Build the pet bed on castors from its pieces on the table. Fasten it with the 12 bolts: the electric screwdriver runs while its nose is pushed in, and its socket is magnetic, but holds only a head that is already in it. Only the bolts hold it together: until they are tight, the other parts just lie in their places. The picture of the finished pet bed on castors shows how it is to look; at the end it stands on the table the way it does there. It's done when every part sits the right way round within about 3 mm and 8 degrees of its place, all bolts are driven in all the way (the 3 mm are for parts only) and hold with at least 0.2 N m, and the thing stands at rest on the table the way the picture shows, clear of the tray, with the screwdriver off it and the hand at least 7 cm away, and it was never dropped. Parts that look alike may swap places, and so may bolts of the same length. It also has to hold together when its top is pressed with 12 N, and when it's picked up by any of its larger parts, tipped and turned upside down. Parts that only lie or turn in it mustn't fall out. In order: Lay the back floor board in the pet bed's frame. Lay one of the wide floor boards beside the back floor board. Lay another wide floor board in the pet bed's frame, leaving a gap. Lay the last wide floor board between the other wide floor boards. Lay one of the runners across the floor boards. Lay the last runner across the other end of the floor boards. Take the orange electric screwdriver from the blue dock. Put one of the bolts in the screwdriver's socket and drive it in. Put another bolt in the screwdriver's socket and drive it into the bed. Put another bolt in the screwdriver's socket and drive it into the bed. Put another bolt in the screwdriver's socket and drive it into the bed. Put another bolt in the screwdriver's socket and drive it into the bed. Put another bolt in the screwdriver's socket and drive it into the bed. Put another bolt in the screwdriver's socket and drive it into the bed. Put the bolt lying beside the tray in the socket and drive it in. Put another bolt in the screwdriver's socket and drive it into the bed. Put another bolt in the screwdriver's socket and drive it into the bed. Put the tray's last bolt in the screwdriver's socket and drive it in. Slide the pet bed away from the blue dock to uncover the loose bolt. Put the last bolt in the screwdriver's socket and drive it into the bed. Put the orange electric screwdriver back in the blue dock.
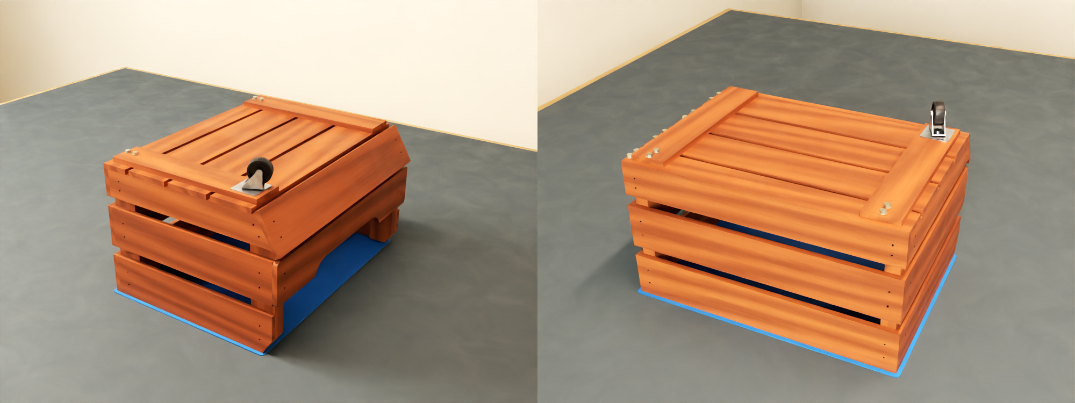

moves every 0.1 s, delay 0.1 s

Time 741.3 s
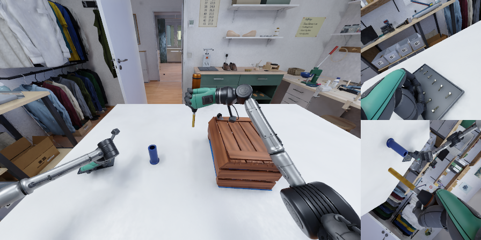C533 R507555371450514586416515448000t535563603i520537568m506535569r491532565l478530562e575581275 L402628337488597522599512502000t518461606i519448608m506455564r490458558l478459552e388570256 E500523

hold
hold
hold
Ri500509486
hold
hold
hold
Rm499511491
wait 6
Ri499509486
hold
hold
Rl499511484
Rm499511490
hold
Ri500509486
R500497500r498511487l499511485 L500499500
R500496500 L500497500
R500496500499500500500 L500492500t500496498
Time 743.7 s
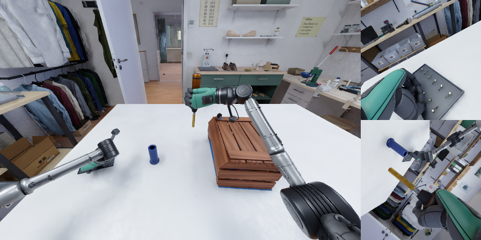C533 R507554371450514586416515448000t535563603i520537568m505535569r491532565l478530562e575581275 L402628337488597522599512502000t518461606i519448608m506455564r490458558l478459552e388569256 E500523

L502486500501500499500
R501499499 L509481504502500495500
R501500499 L517478508504502490500
L526478514506503484500
